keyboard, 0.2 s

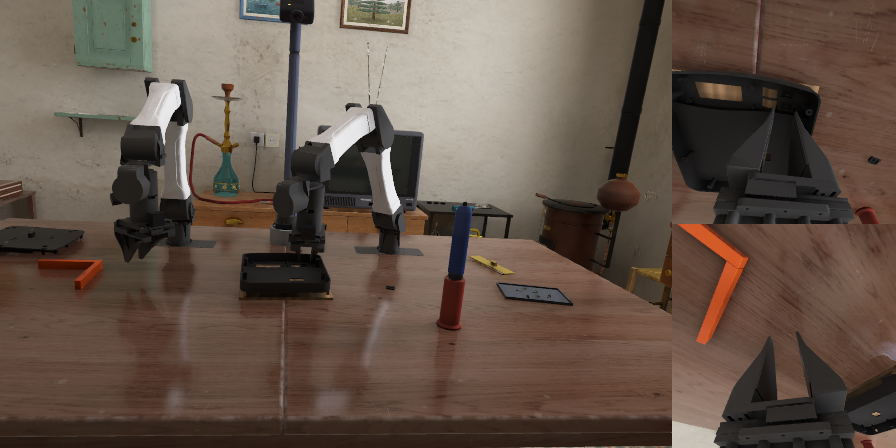R -428 340 996, 1 100 0, 55 -1 84, 31. L -50 342 1080, -3 99 14, 100 2 7, 24. Camera 386, 2 23 97, 100 -7 0

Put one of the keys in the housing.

L> d2 s7
